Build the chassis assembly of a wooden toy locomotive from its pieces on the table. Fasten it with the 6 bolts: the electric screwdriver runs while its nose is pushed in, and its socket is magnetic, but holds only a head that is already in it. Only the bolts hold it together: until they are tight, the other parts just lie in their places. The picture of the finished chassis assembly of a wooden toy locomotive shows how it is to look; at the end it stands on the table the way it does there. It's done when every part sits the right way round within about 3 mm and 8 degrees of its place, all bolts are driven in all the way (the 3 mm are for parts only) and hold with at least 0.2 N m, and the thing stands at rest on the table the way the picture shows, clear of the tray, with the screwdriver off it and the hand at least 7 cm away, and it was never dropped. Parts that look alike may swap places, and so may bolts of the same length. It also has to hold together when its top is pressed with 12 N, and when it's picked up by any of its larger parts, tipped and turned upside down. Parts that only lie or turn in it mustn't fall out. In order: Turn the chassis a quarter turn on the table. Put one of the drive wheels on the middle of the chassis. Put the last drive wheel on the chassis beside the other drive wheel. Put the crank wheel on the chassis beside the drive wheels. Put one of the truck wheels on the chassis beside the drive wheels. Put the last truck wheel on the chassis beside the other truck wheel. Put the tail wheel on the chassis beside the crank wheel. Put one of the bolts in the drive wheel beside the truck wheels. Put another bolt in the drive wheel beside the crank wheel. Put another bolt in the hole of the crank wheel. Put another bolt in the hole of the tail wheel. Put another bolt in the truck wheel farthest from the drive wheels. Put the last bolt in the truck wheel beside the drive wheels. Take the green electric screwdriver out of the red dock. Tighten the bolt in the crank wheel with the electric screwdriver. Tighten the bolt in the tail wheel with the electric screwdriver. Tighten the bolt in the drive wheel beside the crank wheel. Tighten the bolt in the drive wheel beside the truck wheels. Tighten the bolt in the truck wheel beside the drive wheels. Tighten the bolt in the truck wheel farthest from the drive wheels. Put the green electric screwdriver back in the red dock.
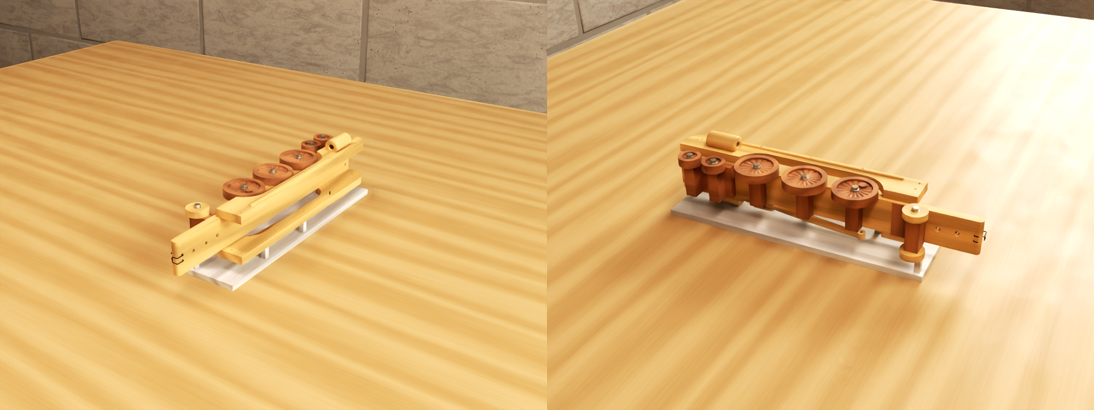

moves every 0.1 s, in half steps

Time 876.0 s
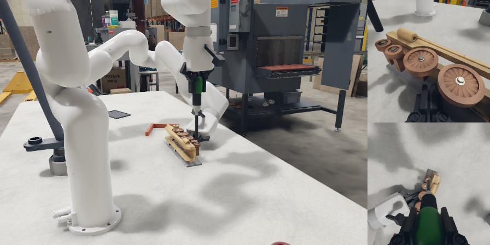C517 R512548492499600498422498437033e444472412 L506607515452541423415500553003e452521590

hold
R500496500
hold
hold
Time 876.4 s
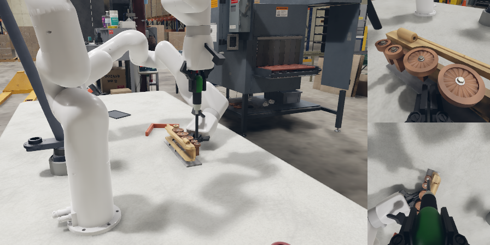C517 R512548492499600499422498437033e444472412 L506607515452541423415500553003e452521590

Re494500505
hold
hold
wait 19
L499510502501500498506
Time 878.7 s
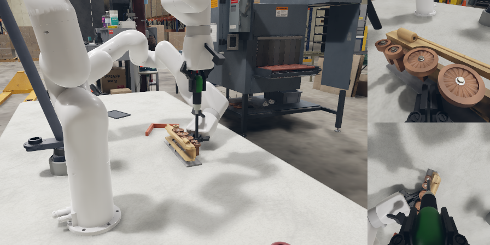C517 R512548492499600499422498437033e444472413 L506607515452541423415500553003e452521590

L499508502
L499504502
L496502502502500501500
L498500503
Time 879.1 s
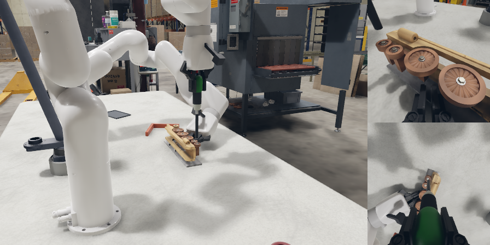C517 R512548492499600499422498437033e444472413 L506607515452542423415501553008e452521590

L502494507
L508490513
L515490521
L515492524
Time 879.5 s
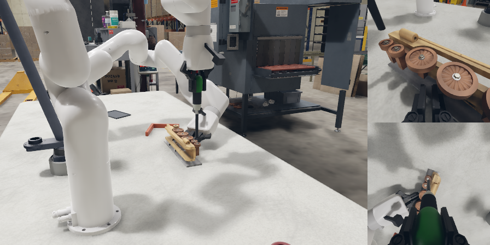C517 R512548492499600499422498437033e444472413 L508605518452542423415500553008e452520591

L513496520
L509498512
hold
hold
